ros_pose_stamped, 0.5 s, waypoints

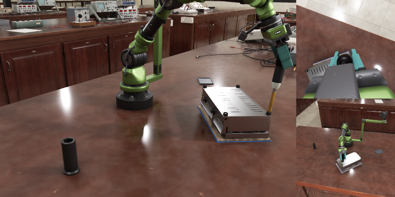R 594 48 273, 41 17 -89, 50 -86 7, 39. Camera 789 -906 479, -58 74 -35, 79 62 0
pose: {position: {x: 0.5935, y: 0.0478, z: 0.2725}, orientation: {x: -0.937, y: -0.262, z: -0.228, w: 0.028}}
gripper: {position: 0.0391}

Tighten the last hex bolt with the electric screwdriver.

pose: {position: {x: 0.5916, y: 0.0430, z: 0.2704}, orientation: {x: -0.938, y: -0.260, z: -0.227, w: 0.036}}
gripper: {position: 0.0292}
